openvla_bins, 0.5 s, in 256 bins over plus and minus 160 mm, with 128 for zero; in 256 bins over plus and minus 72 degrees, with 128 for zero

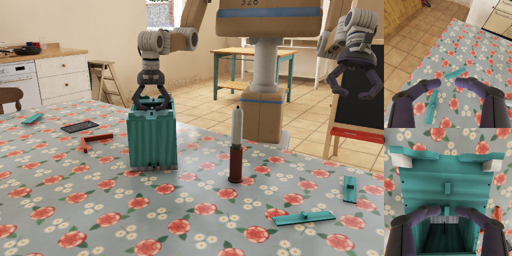R -141 -58 1105, -3 96 29, -100 0 -9, 24, tips 0 -21 130, 0 20 130. L 398 -74 784, -25 91 -33, -96 -21 18, 24, tips 0 20 130, 0 -20 131. Base. Camera 494, -1 -94 -33

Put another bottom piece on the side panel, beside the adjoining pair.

126 99 103 114 127 132 48 128 129 128 128 128 128 128 128 128 128 128 128 48 128 128 128 128 128 128 128 128 128
